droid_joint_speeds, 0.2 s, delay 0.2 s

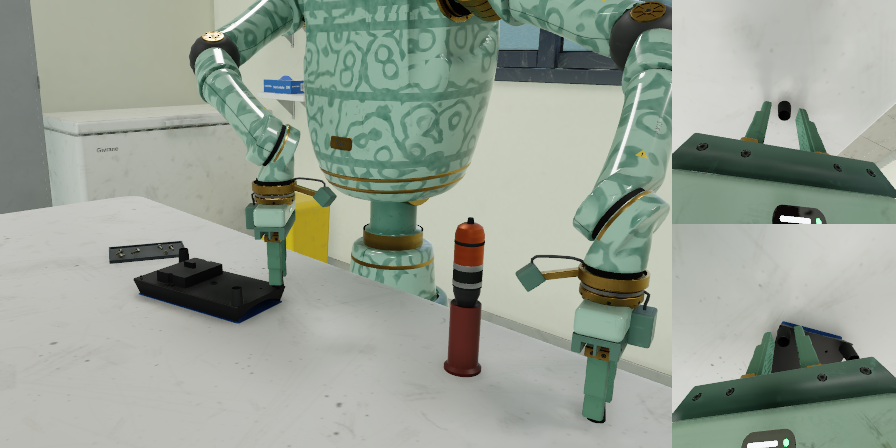R joints 73 -12 -112 64 -124 79 -73, 377 103 51, -3 -1 -100, 72 69 -2, 30. L joints 27 73 -58 64 107 -61 -73, 319 619 26, 0 0 -100, -96 -26 0, 36. Torso joints 387. Base. Camera 967 913 395, -64 -72 -25, -75 66 0

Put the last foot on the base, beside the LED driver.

[0.00, 0.00, 0.00, 0.00, 0.00, 0.00, 0.00, 0.73, 0.01, -0.02, 0.00, -0.03, 0.00, -0.01, -0.01, 1.00, 0.000, 0.000, 0.000, 0.00]
